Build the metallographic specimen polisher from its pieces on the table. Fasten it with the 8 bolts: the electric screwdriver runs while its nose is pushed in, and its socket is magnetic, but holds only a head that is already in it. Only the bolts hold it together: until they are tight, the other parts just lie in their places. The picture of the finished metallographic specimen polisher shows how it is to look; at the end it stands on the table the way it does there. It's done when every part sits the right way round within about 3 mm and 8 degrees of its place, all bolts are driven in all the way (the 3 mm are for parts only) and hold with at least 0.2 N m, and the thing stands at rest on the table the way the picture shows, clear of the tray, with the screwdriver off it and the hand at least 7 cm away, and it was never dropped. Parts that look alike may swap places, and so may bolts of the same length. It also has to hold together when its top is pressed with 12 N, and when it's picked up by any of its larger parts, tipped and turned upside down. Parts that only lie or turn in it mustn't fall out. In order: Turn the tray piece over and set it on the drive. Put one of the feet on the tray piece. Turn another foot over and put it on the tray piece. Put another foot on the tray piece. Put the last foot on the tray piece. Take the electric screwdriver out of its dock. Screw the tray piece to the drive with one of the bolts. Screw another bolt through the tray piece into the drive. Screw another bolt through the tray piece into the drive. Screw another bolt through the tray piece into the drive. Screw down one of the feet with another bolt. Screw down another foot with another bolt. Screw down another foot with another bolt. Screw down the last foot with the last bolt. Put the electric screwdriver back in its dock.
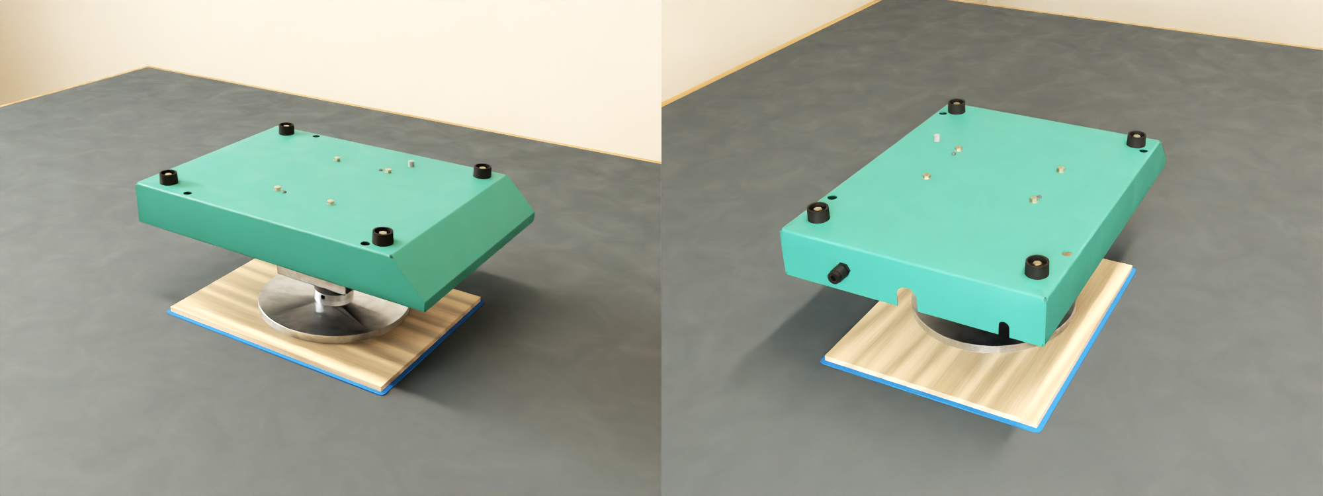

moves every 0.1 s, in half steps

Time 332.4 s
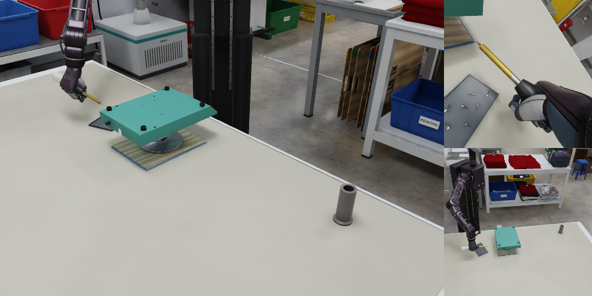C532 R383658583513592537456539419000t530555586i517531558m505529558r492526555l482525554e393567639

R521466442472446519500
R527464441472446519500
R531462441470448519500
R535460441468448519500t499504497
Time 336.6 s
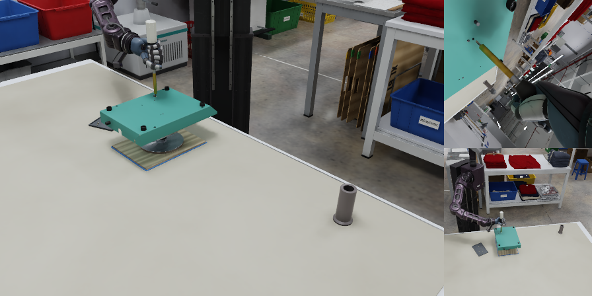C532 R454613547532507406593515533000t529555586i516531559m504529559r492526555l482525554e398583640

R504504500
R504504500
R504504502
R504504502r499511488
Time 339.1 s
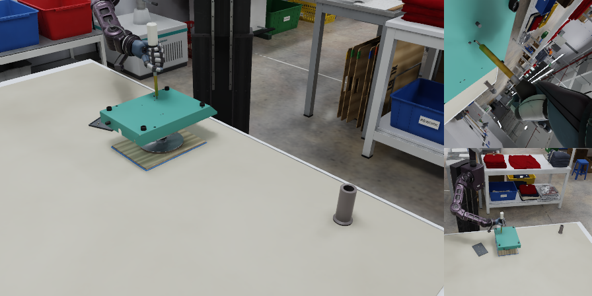C532 R454615547531508405594514532000t530555586i517531559m505529558r492526555l482525554e399584640

R502500504
R502500504t499504498
R500498500
R502498496
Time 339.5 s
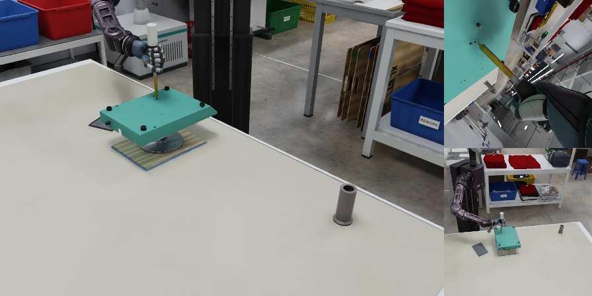C532 R454615547531508405594514532000t530555586i517531559m505529558r492526555l482525554e399584640

R506498499r499511488
R508498503t498504497
R503500506
R499500506i500507488
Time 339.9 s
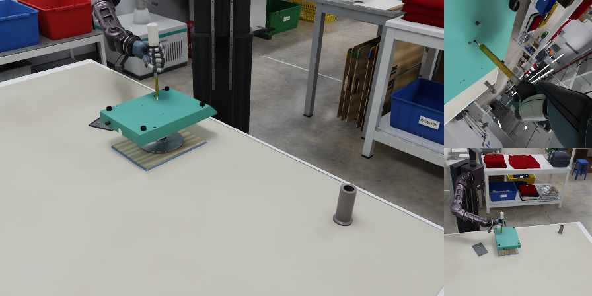C532 R455616547531508405594514532000t530555585i517531558m505529558r493526555l482525553e400584640

Rl500510484
R502502500t499501500m500510489
Rt499500500i501507488
hold
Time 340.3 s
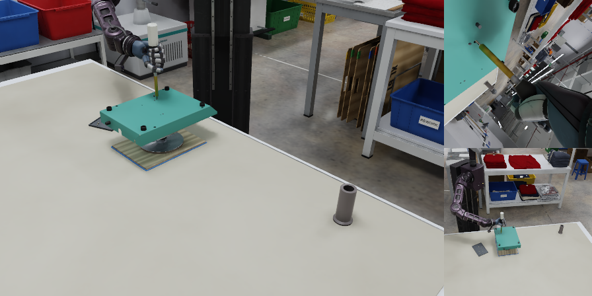C532 R455616547531508405594514532000t530554586i516531558m505529558r493526555l482525553e400584640

hold
hold
Rl499510485
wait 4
R502500502m499510490
R502496502
R500492500
hold
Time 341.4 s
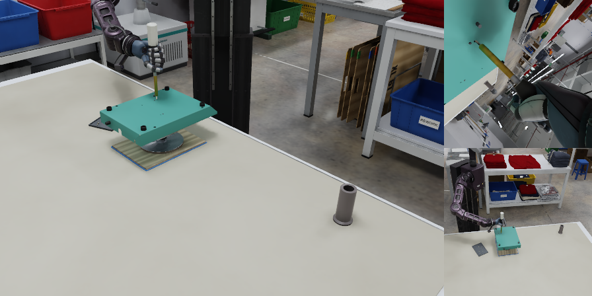C532 R454615547531508405594514532000t530554586i516531558m504529558r493526555l482525554e399584640

R500496502
R502500502
R502500502
R502500504l498510485
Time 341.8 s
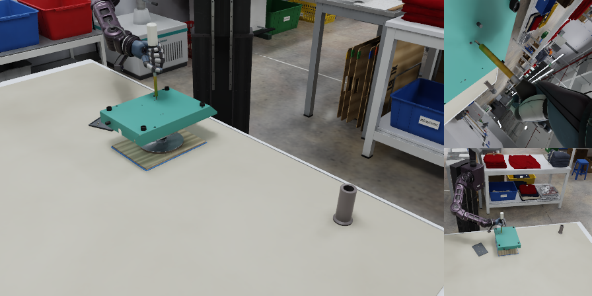C532 R454615547531508405594514532000t530554586i516531558m504529558r493526555l482525554e399584640

hold
R500498502
R498498500l499510485
R502500498m500510489
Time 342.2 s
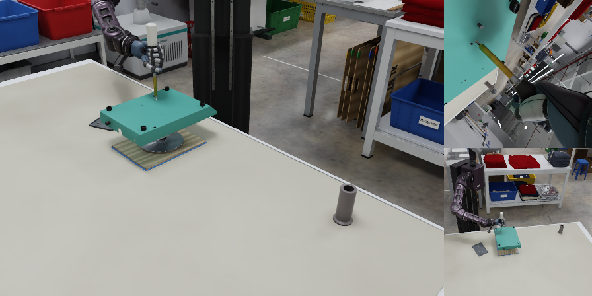C532 R454616547531508405594514532000t530554586i516530558m504529558r493526555l482525553e399584640

R506500497
R506500503i502507489
R505500506
hold
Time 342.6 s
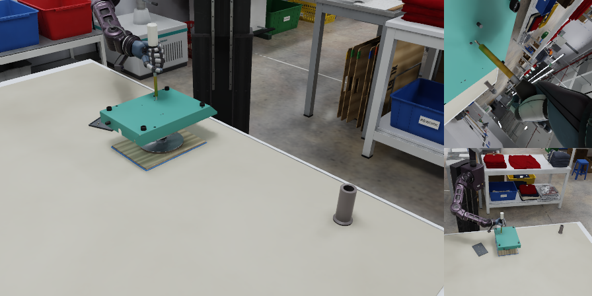C532 R454616547531508405594515532000t530554586i517530558m505529558r493526555l482525553e400584640

R500502502
R500502502500500500500
Ri501507489
hold
Rl500510485
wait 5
R502498502i500507489
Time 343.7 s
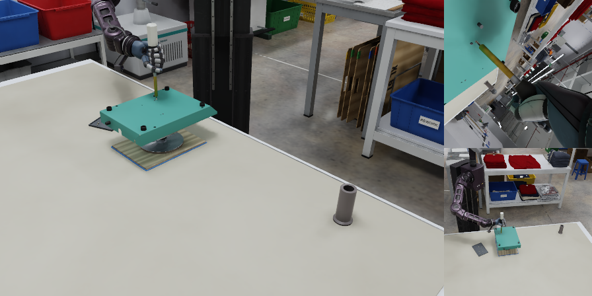C532 R454616547531508405594515532000t530554586i517530558m505529558r493526555l482525554e400584640

R502494502
R502492502l499510485
R500494502
hold
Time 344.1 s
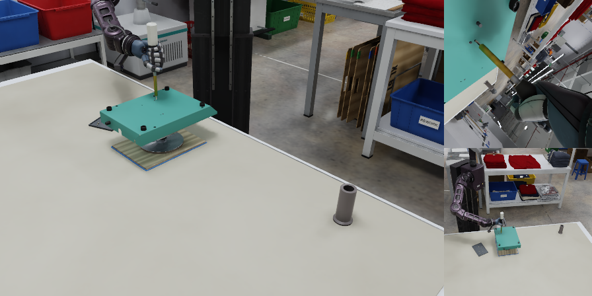C532 R454615547531508405594514532000t530554586i516530558m505529558r493526555l482525554e399584640

R502500504m500510490
hold
R504500502i501507489
hold
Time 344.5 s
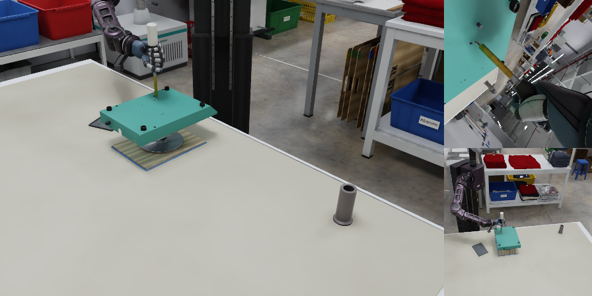C532 R454615547531508405594514532000t530554586i516530558m505529558r493526555l482525554e399584640

R500498504
R498498504
R498500500
R502500496
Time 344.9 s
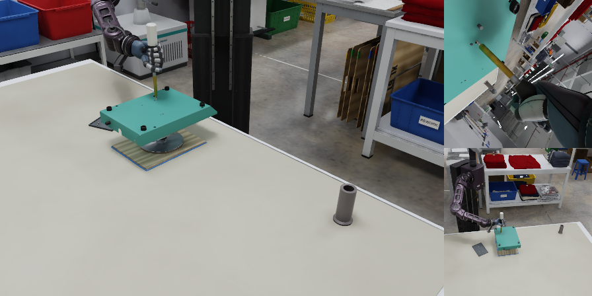C532 R454616547531508405594514532000t530554586i517530558m505529558r493526555l482525554e399584640

R506500499
hold
Rl498510485
R500502502
hold
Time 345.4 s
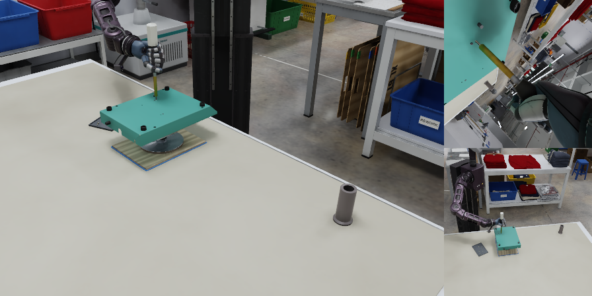C532 R454616547531508405594515532000t530554586i516530558m505529558r492526555l482525553e400584640

Rl499510485
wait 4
Rm500510489
hold
hold
hold
R502500502l500510484
R502494504
R502492504i502507489
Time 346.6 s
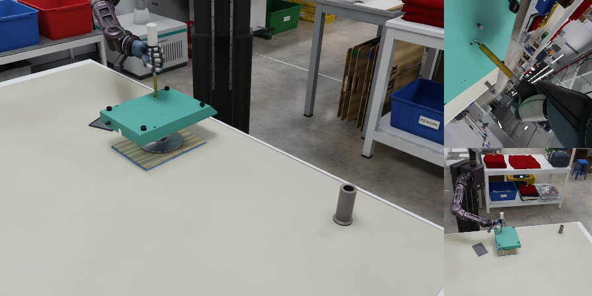C532 R454615547531508405594514532000t530554586i517530558m505529558r493526555l482525553e399584640

Rr498511489
R500498500
hold
R502500502
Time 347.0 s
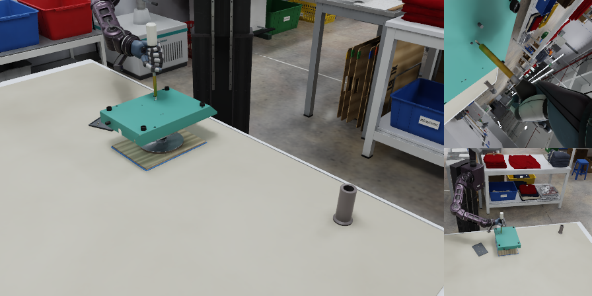C532 R454615547531508405594514532000t530554586i517530558m505529558r492526555l482525553e399584640

R504500502i501508489
R504500502
R502500504
R501500506
R498500502
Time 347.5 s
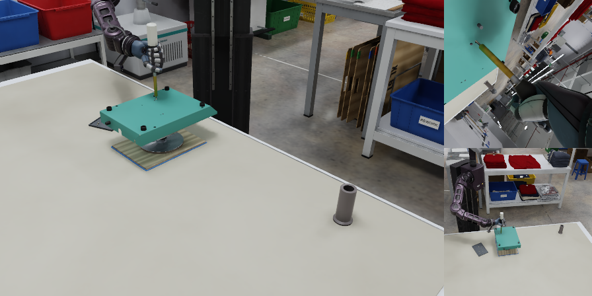C532 R454615547531508405594515532000t530554586i517531558m505529558r492526555l482525553e399584640

R498500498m499510489l499510485
R502500498i500508490r499511488
R506500499
hold
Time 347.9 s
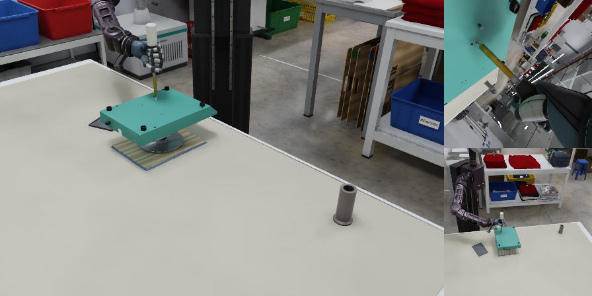C532 R454616547531508405594514532000t530554586i516531559m504529558r492526555l482525554e399584640

R504502502
R502502502
hold
Ri501507489
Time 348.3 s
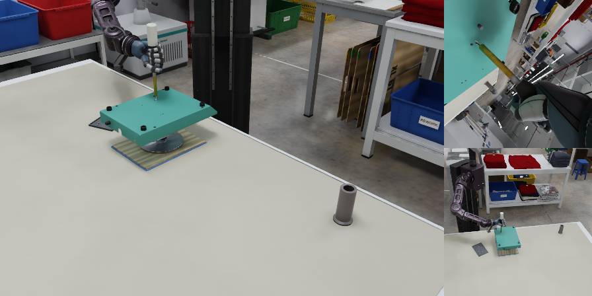C532 R454616547531508405594515532000t529554586i516531559m504529558r492526555l482525554e399584640

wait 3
Rm500510490
hold
Ri502507489
R502498502
R502494502
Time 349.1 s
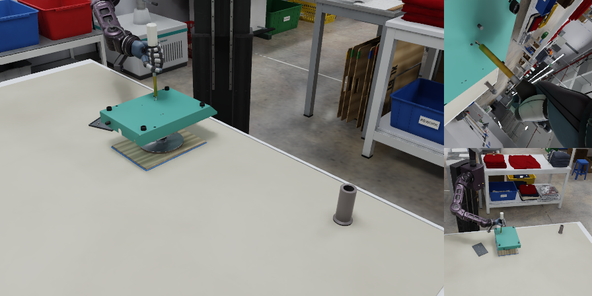C532 R454616547531508405594515532000t530554586i517531559m504529558r492526555l482525554e399584640

R502492500l498509484
hold
R502498502i501507489
R502500502
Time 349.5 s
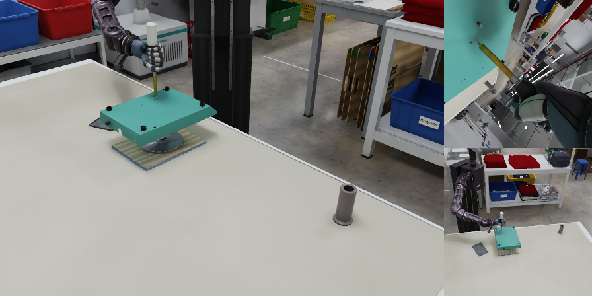C532 R454615547531508405594515532000t530554586i517531558m505529558r492526555l482524553e399584640

R502500500
R502500498l499510485
hold
R506500503
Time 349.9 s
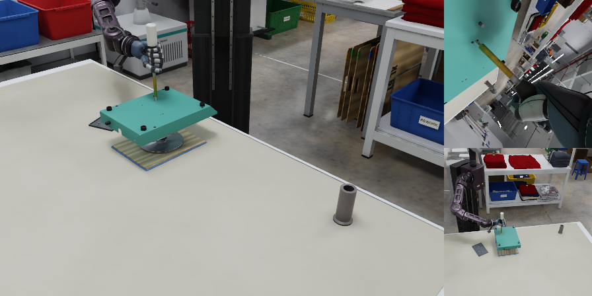C532 R454615546531508405594514532000t530554586i517531558m505529558r492526555l482525554e400584640

R505500506l500510484
R499500506i500507489m500510489
hold
R500500500l499510484
